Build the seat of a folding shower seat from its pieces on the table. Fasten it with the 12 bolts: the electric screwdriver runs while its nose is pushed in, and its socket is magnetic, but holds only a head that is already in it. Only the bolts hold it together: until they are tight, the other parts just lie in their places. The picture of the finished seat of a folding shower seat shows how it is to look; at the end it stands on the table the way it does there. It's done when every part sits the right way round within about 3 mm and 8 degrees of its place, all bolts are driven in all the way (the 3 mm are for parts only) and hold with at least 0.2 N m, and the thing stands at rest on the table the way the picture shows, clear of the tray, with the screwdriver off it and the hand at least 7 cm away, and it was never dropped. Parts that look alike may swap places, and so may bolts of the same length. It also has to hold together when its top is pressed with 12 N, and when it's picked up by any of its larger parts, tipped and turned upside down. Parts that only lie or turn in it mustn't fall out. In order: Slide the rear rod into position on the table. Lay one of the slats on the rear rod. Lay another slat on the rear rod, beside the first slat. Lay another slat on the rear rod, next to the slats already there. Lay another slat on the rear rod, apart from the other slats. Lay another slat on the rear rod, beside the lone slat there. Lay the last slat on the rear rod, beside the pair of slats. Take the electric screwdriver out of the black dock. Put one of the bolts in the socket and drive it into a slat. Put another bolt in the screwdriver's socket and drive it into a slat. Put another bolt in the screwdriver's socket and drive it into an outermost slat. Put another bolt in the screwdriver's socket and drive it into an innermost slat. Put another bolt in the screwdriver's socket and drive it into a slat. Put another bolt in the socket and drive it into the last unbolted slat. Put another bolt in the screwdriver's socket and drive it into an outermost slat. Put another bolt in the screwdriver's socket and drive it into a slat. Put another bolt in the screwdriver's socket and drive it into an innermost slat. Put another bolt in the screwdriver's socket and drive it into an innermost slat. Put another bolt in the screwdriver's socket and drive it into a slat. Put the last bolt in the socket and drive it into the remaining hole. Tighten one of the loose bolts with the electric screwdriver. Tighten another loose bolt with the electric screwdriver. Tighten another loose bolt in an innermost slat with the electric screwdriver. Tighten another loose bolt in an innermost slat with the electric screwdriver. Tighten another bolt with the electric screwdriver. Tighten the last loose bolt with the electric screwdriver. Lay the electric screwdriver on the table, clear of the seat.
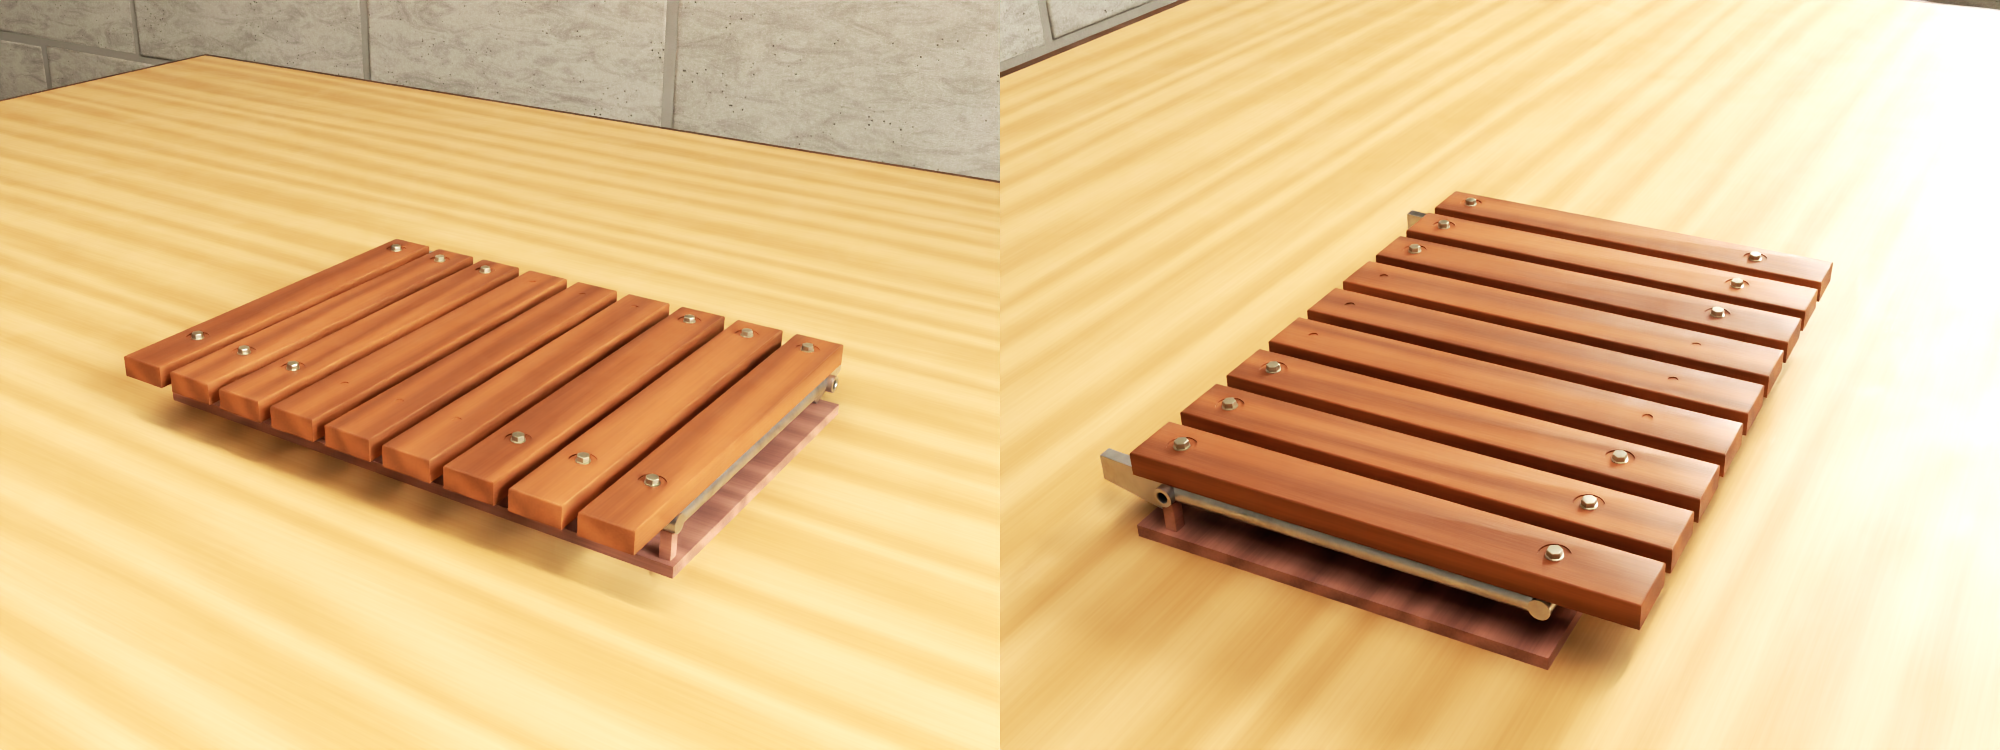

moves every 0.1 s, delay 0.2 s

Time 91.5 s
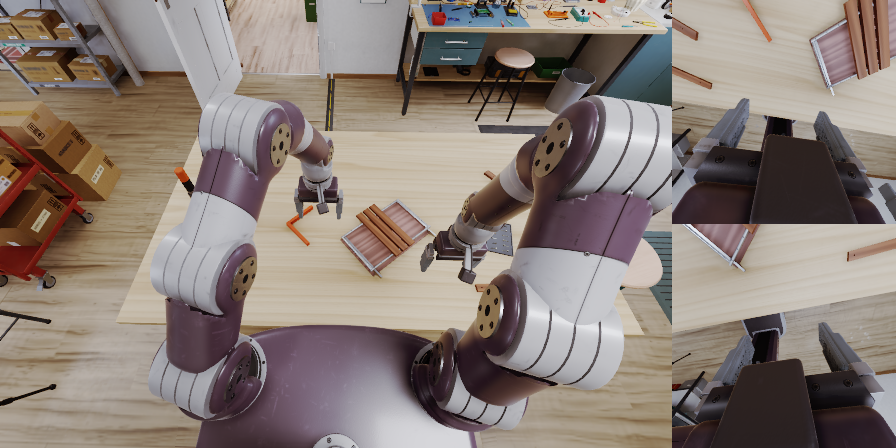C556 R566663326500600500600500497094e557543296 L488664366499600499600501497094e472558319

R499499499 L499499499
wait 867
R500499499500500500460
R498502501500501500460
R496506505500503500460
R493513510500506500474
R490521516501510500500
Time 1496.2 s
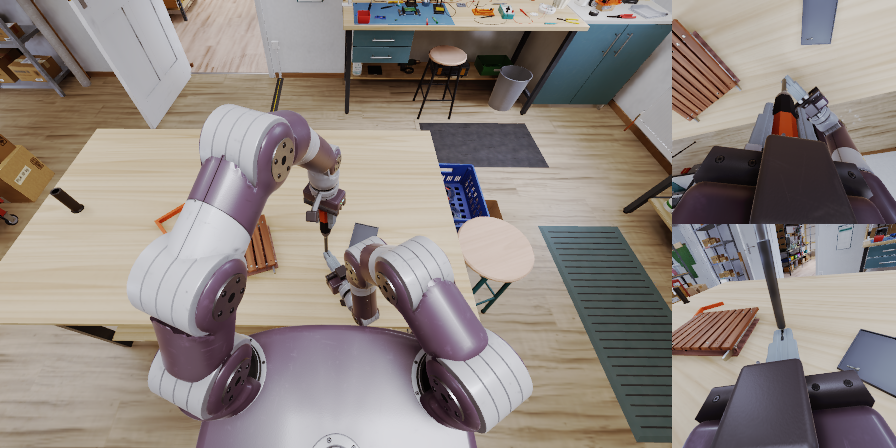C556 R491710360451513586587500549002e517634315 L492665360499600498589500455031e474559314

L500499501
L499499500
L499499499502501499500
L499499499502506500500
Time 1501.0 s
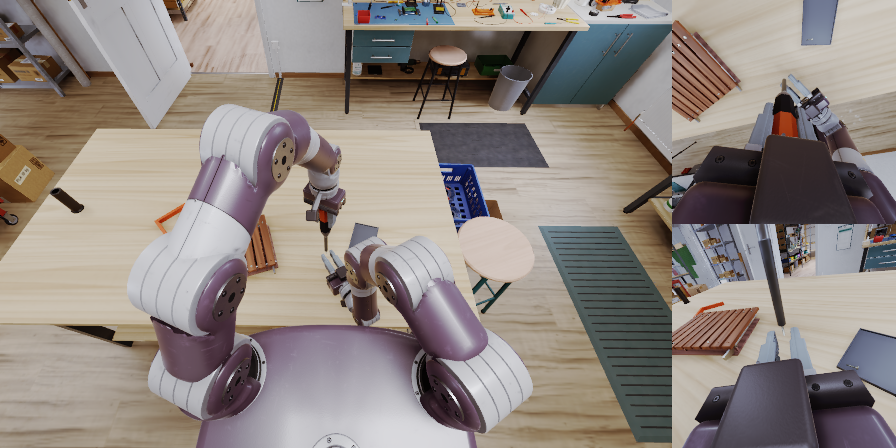C556 R492710358451512586587500549020e517634314 L492664361499600499589500454031e473559314

R514506503494502491500 L491496500500496500500
R517512513490503487500 L483499500500493500500
R519517522486503481500 L473502500501490500500
R520520527482502477500 L465505500500487500500
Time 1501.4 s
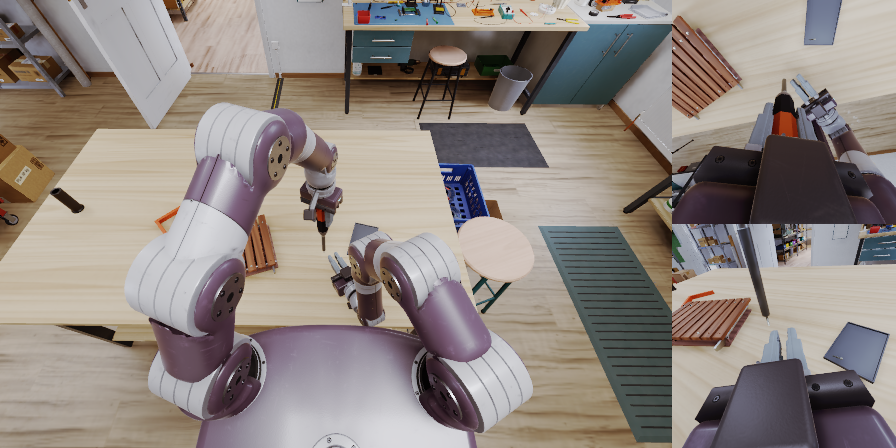C556 R498713360456527586588493547012e520629318 L488664361499600499591500460031e471558314

R520519525479500475500 L459509500500485500500
R520517521477498475500 L455512500500484500500
R519512515476496477500 L454512500500483501500
R517507510475494479500 L454511500500482501500
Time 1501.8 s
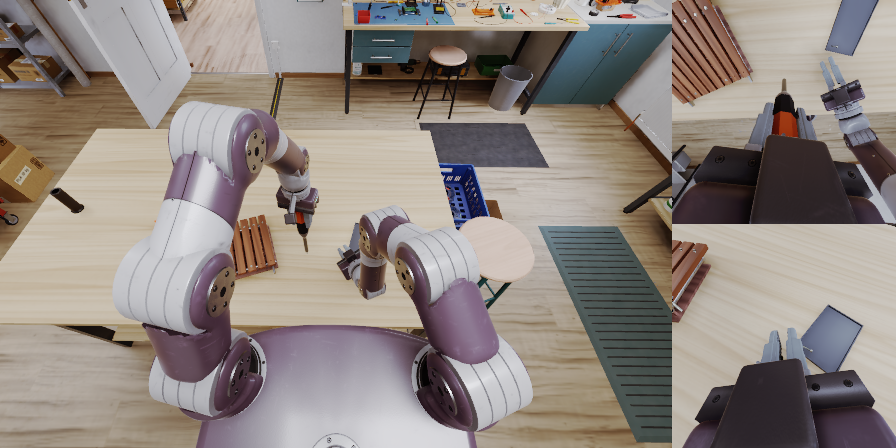C556 R506721370470559575583478550012e523619324 L473668361500600499598500478031e465558315

R515502505474492481500 L454511500500482501500
R513497501473490483500 L455511501500483501500
R512492497474490486500e502482513 L459511501500484500500
R510489495477490489500 L463510501500486500500
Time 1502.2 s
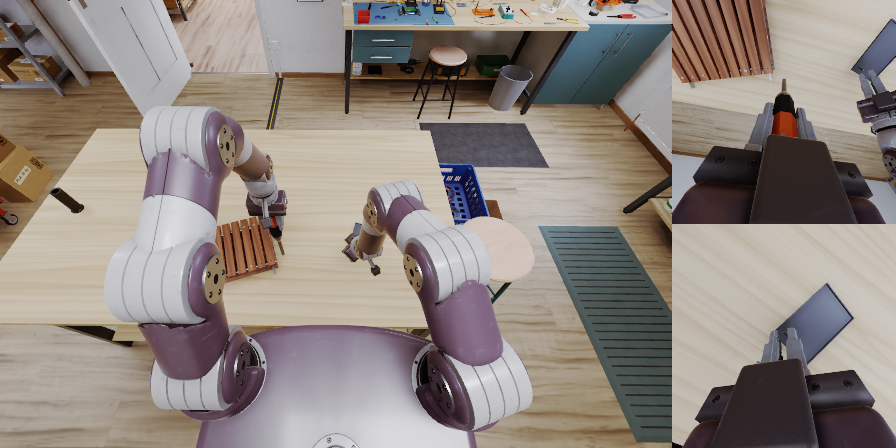C556 R514723374488591539567479571012e527604331 L450674362500600499600500508031e451562319

R509493495479490491500 L468511500500488501500
R507498494482492494500 L473511498500490501500
R505503495487494496500 L481509498501492501500
R503510497493496497500 L490506499501495501500
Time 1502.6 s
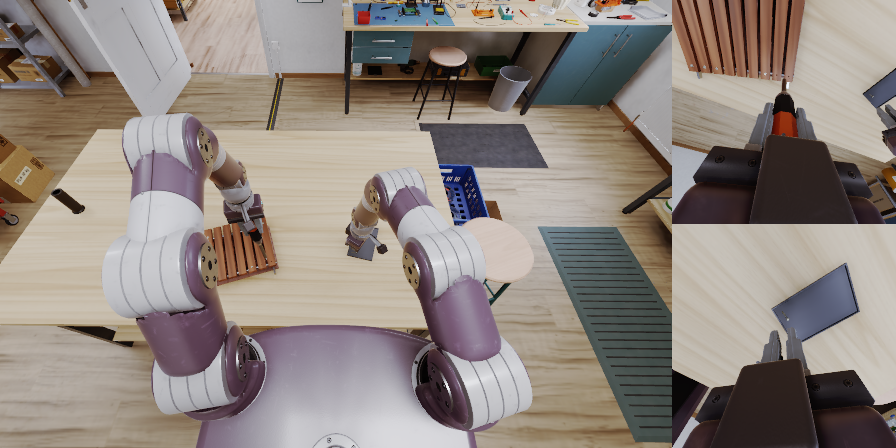C556 R518722372497599510555493583012e528602334 L437681363500600498597500525031e444566321

R502512498497499499500 L496503498
R500510498499500500500
R500505498 L501498499
R500501499
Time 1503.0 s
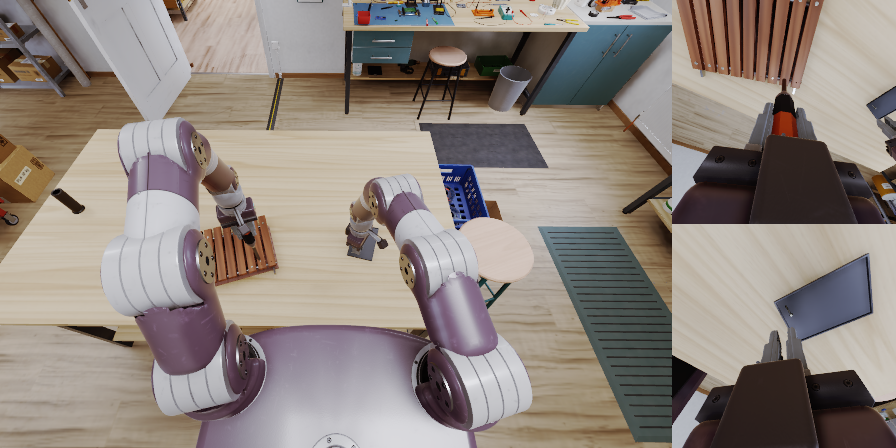C556 R519726371500600499551501586012e528610335 L433684362500600499595501531031e441569323

hold
R501499499
hold
hold
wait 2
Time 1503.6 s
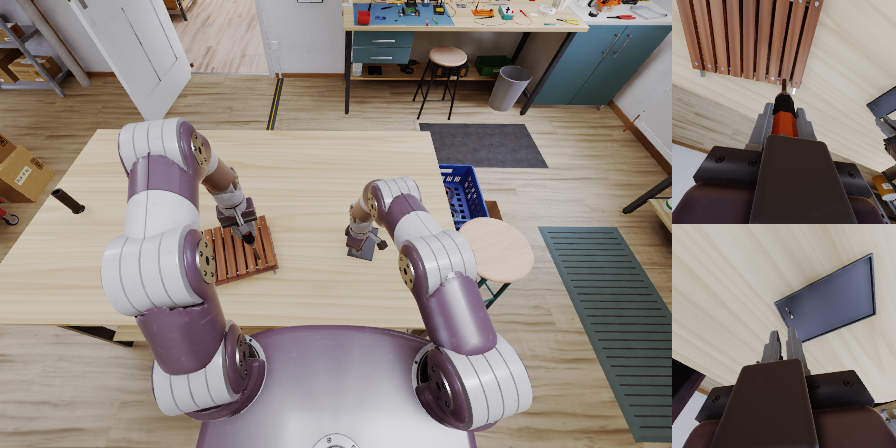C556 R519727371500600499551500586012e528610335 L433684362500600499595501531031e441569323

hold
hold
hold
hold
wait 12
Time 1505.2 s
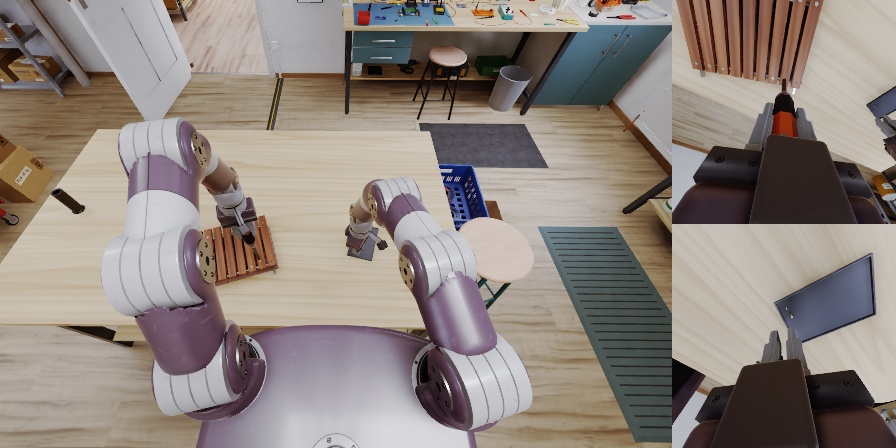C556 R519727371500600499551500586012e528610335 L433684362500600499595501531031e441569323

hold
hold
hold
hold
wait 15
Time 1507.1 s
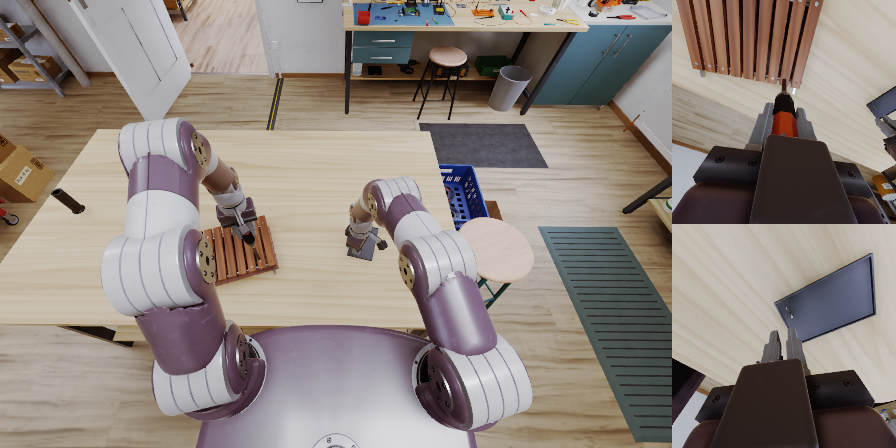C556 R519727371500600499551500586012e528610335 L433684362500600499595501531031e441569323

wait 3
L501498498
L502499497
L502500496
L502501496
L502501496
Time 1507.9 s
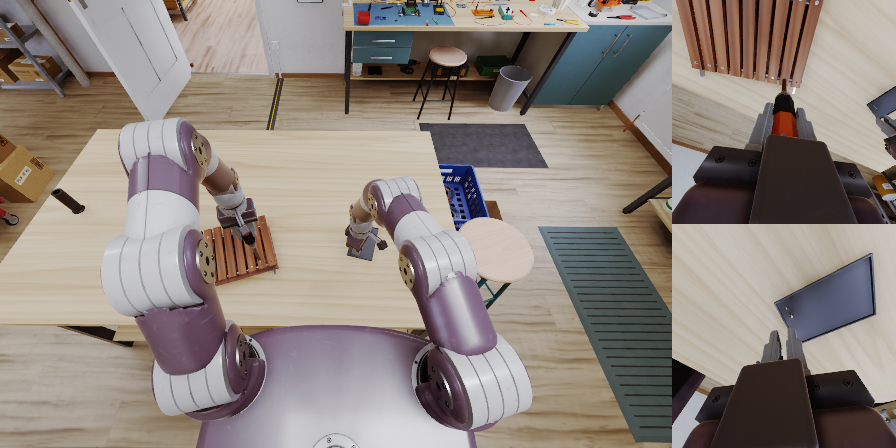C556 R519727371500600499551500586012e528610335 L433684362500600499595501531031e441569323

L502501496
L502501497
L502501498
L501501499
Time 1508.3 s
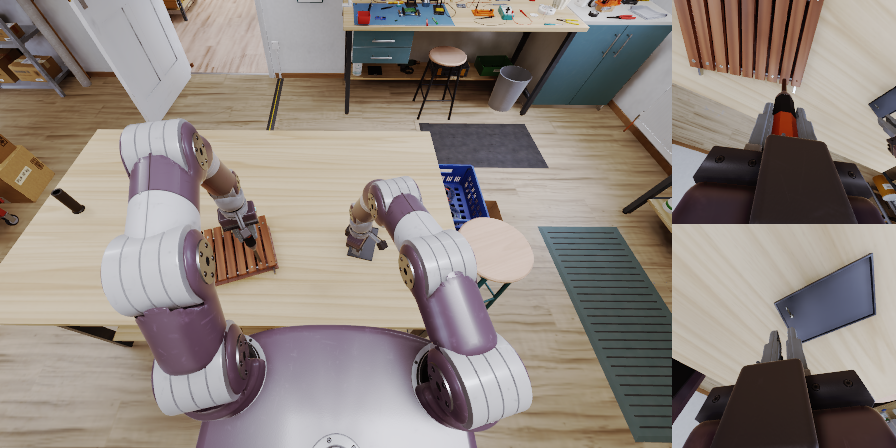C556 R519727371500600499551500586012e528610335 L434686361500600499595501531031e441570323

L501502499
L501502499
L501501499
L501501498
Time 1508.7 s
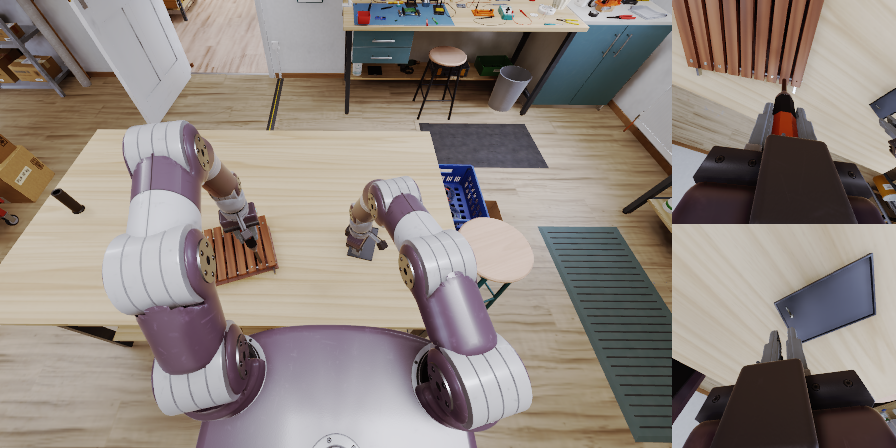C556 R519727371500600499551500586012e528610335 L434687361500600499595501531031e441571323

L501501498
L501500498
L500500499
L501498499
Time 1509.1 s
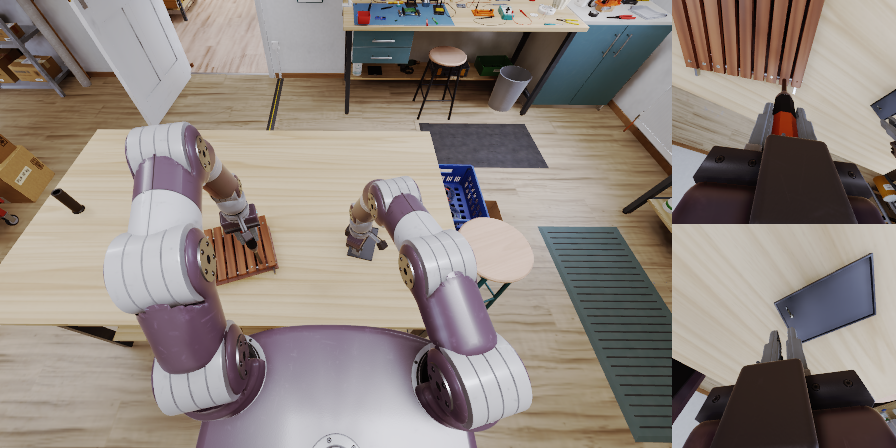C556 R519727371500600499551500586012e528610335 L434688361500600499595501531031e441572324

hold
hold
hold
hold
hold
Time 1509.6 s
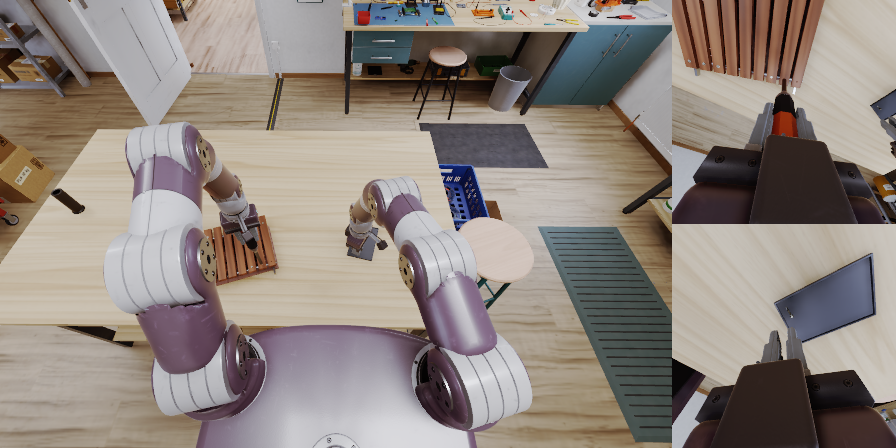C556 R519727371500600499551500586012e528610335 L434688361500600499595501531031e441572324

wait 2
L500498499
hold
L499498500
hold
L500499498
hold
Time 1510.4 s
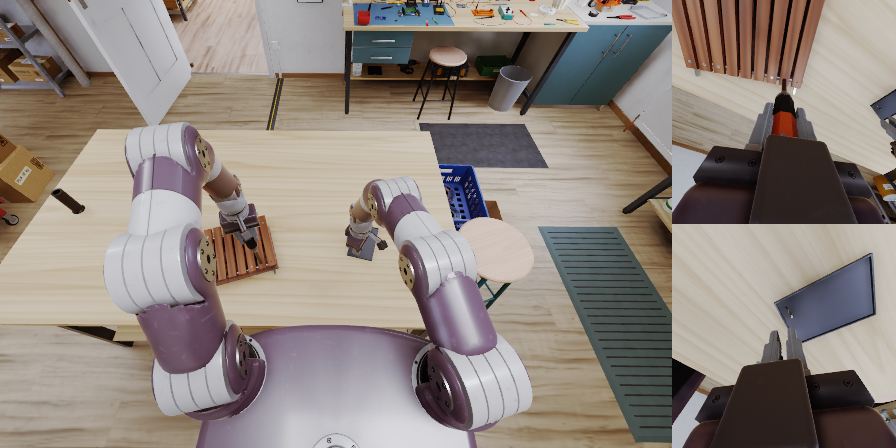C556 R519727371500600499551500586012e528610335 L433688361500600499595500531031e440572324

L502499498
hold
L502499499
L502499499
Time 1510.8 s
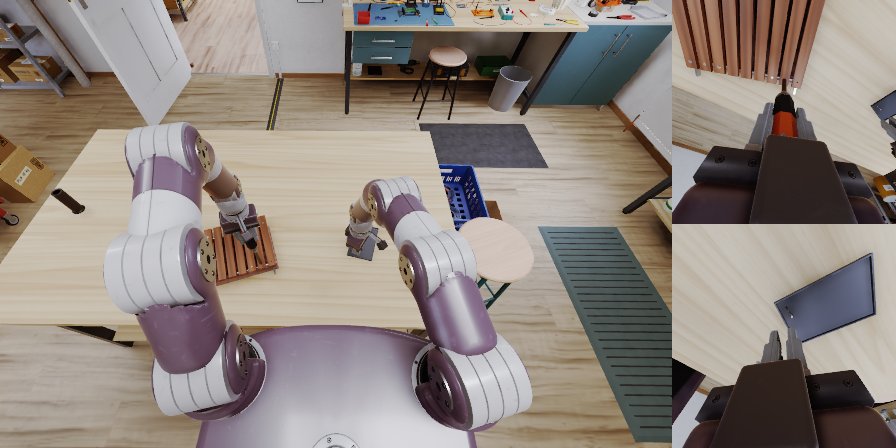C556 R519727371500600499551500586012e528610335 L433688361499600499595501531031e441572324

L502499500
L501499501
hold
L499498500
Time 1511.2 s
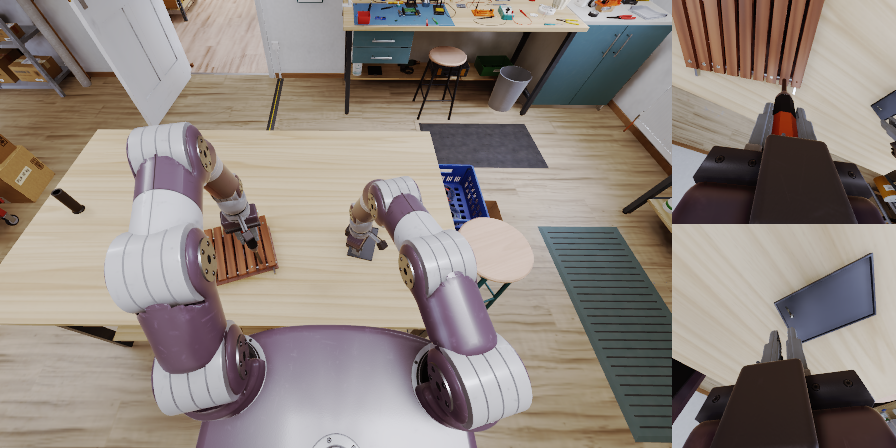C556 R519727371500600499551500586012e528610335 L434689361499600499595501531031e441572324

L499499499
L499499498
hold
L501499498
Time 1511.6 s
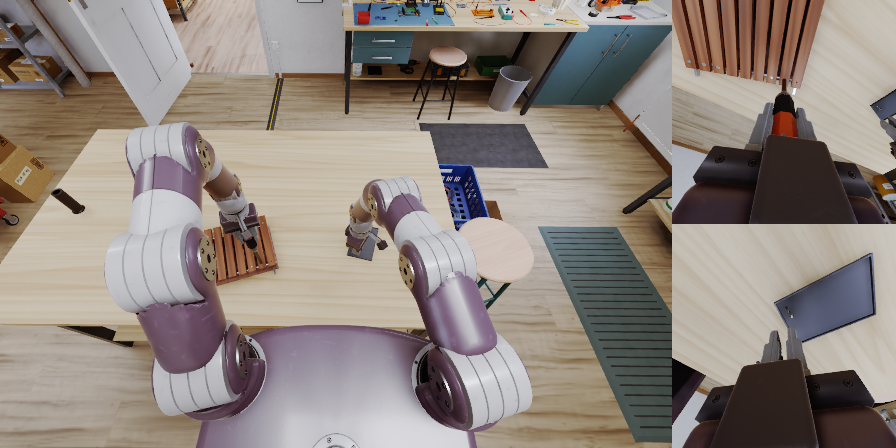C556 R519727371500600499551500586012e528610335 L433689361500600499595500531031e440572324

hold
L501499499
L501500499
L501501499
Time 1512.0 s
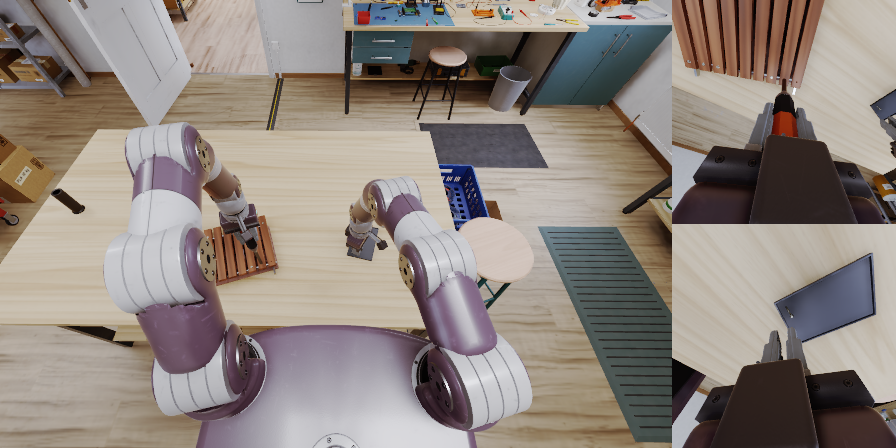C556 R519727371500600499551500586012e528610335 L433689361500600499595500531031e440572324

L500502499
L500502499
hold
hold
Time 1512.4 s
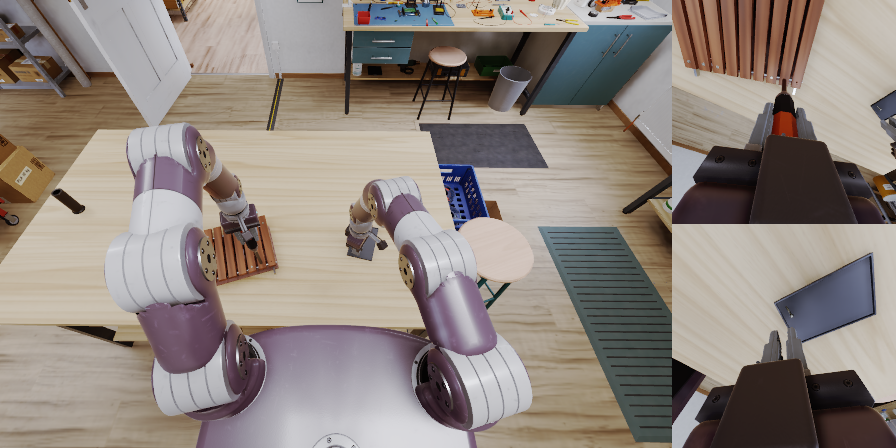C556 R519727371500600499551500586012e528610336 L433689361500600499595500531031e440573325

L501502499
hold
hold
hold
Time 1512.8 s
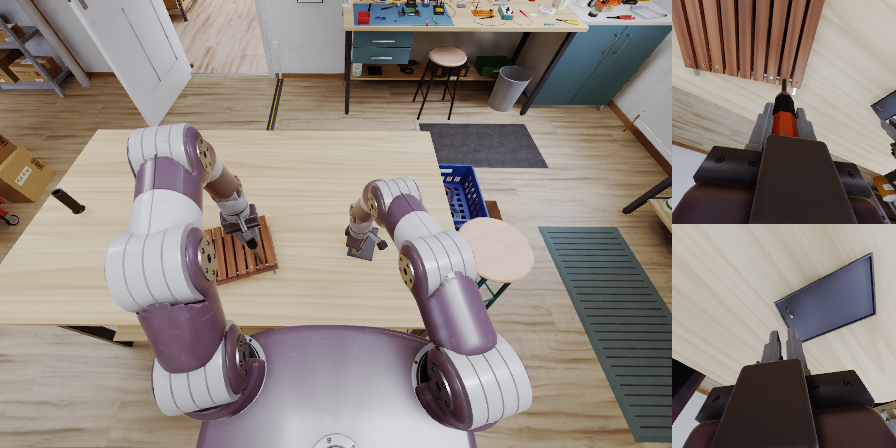C556 R519727371500600499551500586012e528610336 L434689361500600499595501531031e441573325

hold
L500502499
hold
hold
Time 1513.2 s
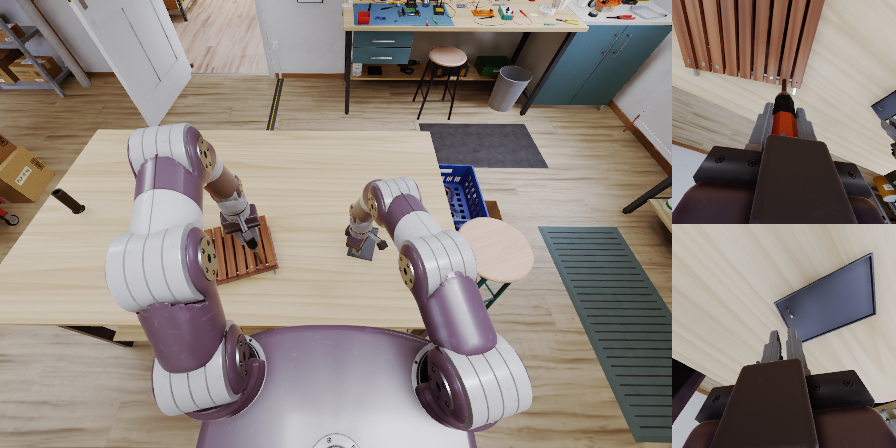C556 R519727371500600499551500586012e528610336 L434689361500600499595501531031e441573325

hold
L500502498
hold
hold
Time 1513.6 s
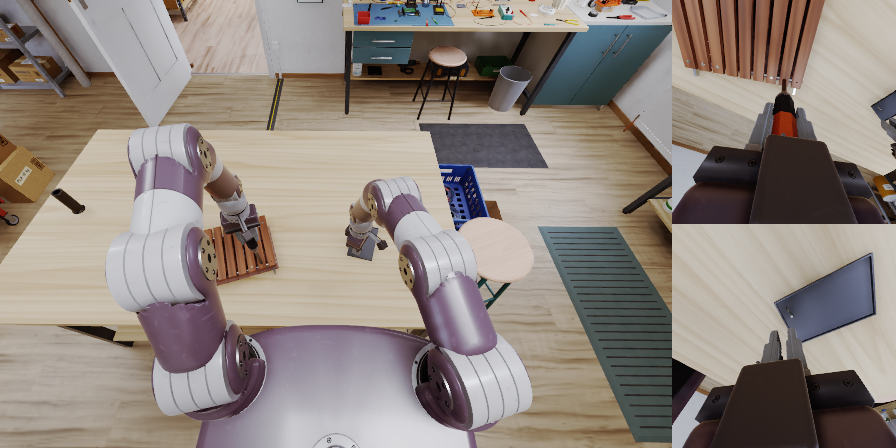C556 R519727371500600499551500586012e528610336 L433689361500600499595501531031e440573325

hold
hold
hold
hold
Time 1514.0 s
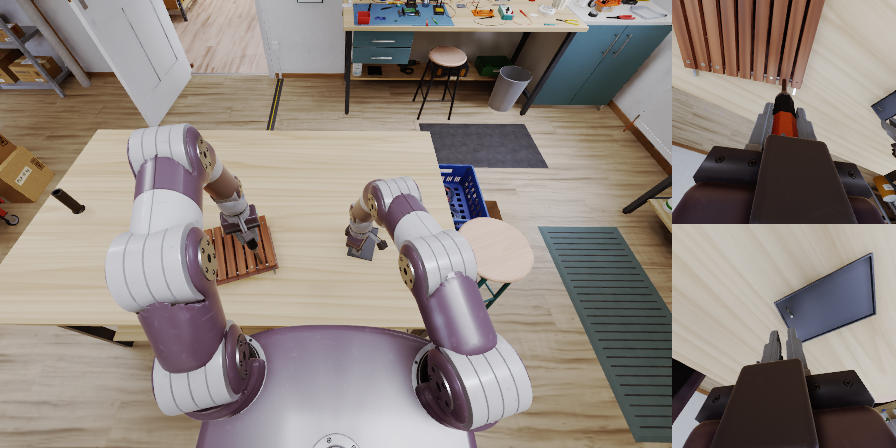C556 R519727371500600499551500586012e528610336 L433690361500600499595500531031e440573325

hold
hold
hold
hold
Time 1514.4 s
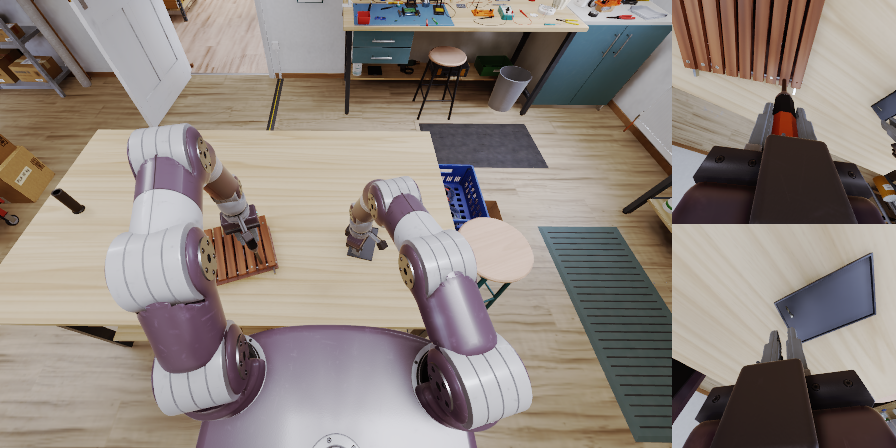C556 R519727371500600499551500586012e528610336 L433690361500600499595500531031e440573325

hold
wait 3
L501502499
L500502499
hold
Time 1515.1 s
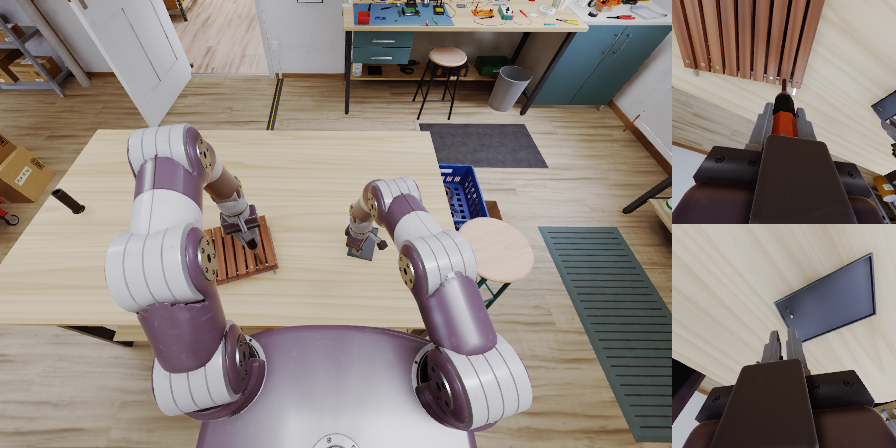C556 R519727371500600499551500586012e528610336 L433690361500600499595500531031e440573325

L500502499
hold
hold
L501502499
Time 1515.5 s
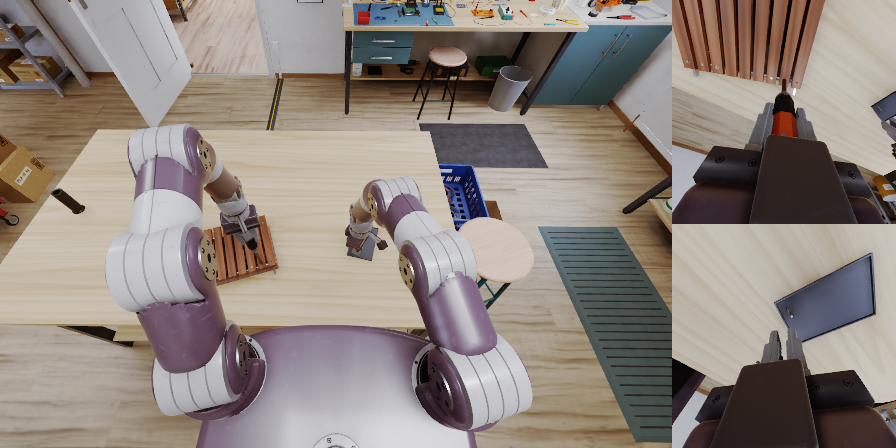C556 R519727371500600499551500586012e528610336 L433690361500600499595500531031e440573325

L501503499
hold
hold
hold
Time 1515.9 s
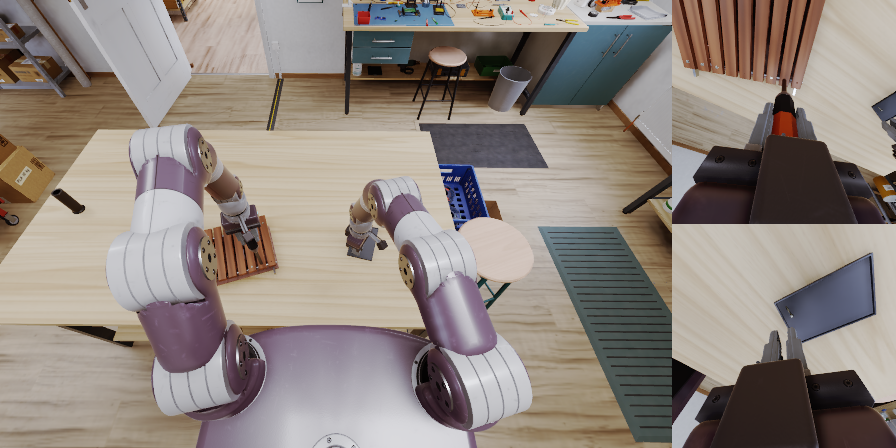C556 R519727371500600499551500586012e528610336 L434690361500600499595501531031e440574325

L500502498
hold
L500502499
hold
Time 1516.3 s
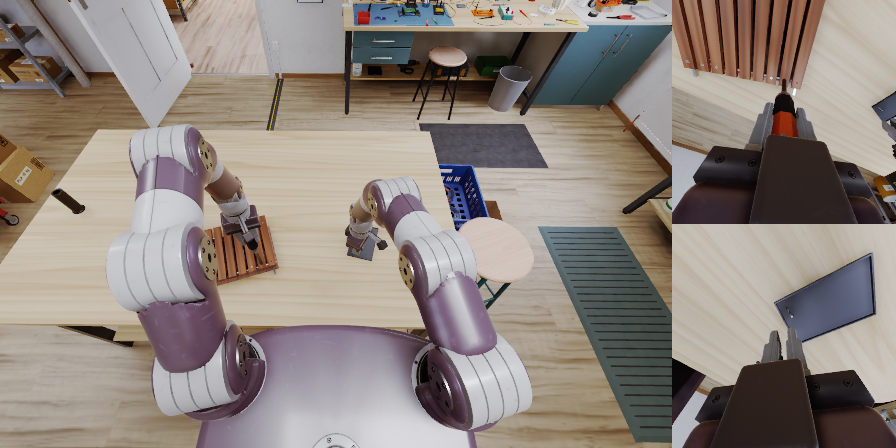C556 R519727371500600499551500586012e528610336 L434690361500600499595501531031e440573325

hold
L500503499
hold
hold
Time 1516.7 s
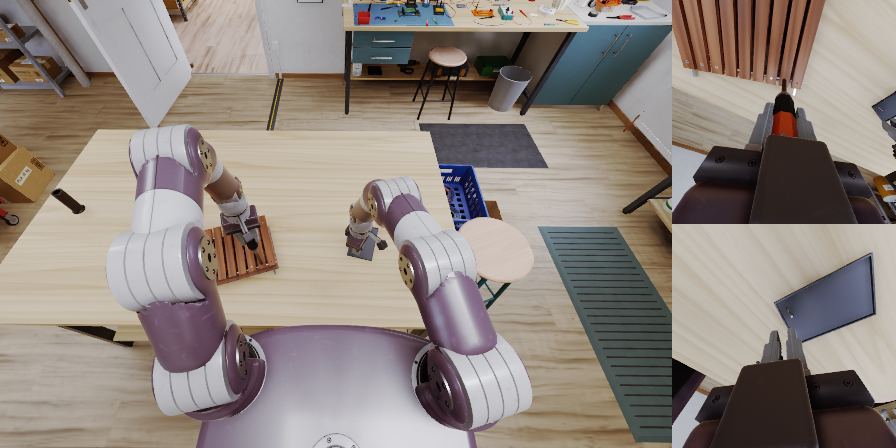C556 R519727371500600499551500586012e528610336 L434690361500600499595501531031e440574325

hold
hold
hold
L501502499
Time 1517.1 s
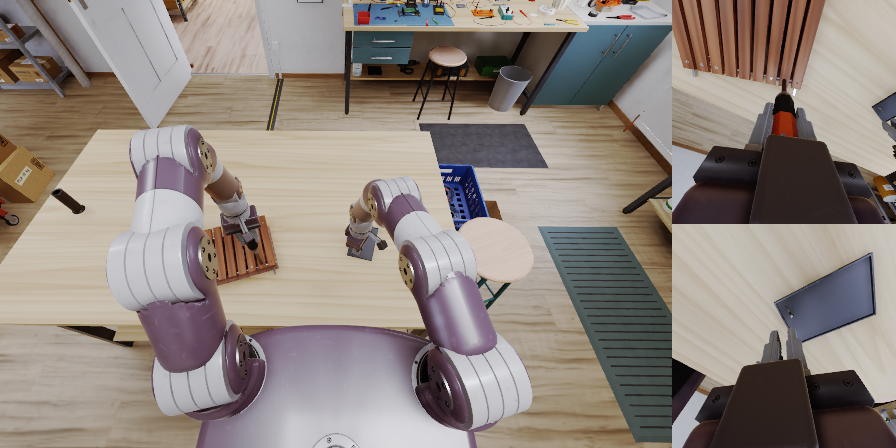C556 R519727371500600499551500586012e528610336 L433691361500600499595501531031e440574325

hold
hold
L500502499
hold
